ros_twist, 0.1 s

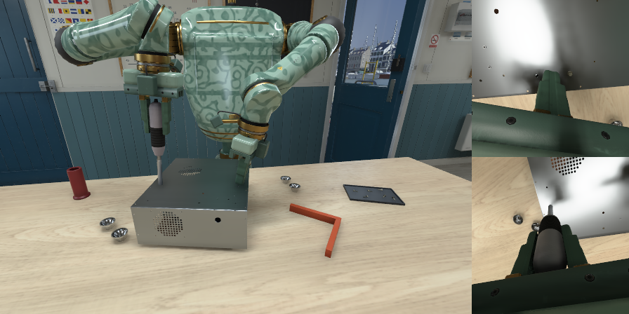R 469 -228 253, -5 -9 -99, 20 97 -10, 30. L 489 -40 119, -11 -19 -98, -87 49 0, 0. Base. Camera 981 -118 364, -93 12 -35, 14 99 -1

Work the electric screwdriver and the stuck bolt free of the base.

right_twist: {linear: {x: 0.000, y: 0.000, z: 0.000}, angular: {x: 0.00, y: 0.00, z: 0.00}}
right_gripper: {position: 0.020}
left_twist: {linear: {x: 0.000, y: 0.000, z: 0.000}, angular: {x: 0.00, y: 0.00, z: 0.00}}
left_gripper: {position: 0.000}
cmd_vel: {linear: {x: 0.000, y: 0.000}, angular: {z: 0.00}}
